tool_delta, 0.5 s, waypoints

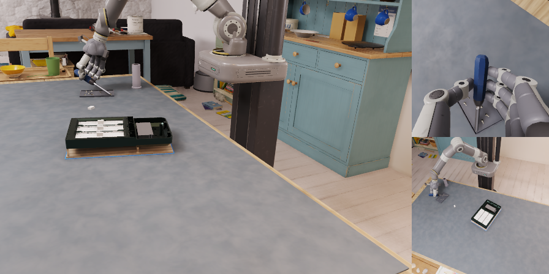R -528 418 1726, -39 92 -3, 37 18 91, 21, tips 0 -24 175, 30 21 177, 0 21 177, -30 20 178. Base. Camera 490, 2 37 93, 100 -5 0

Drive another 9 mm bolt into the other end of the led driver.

R505500500500500500485t500517494i500491498m500492498r500489497 B500500499
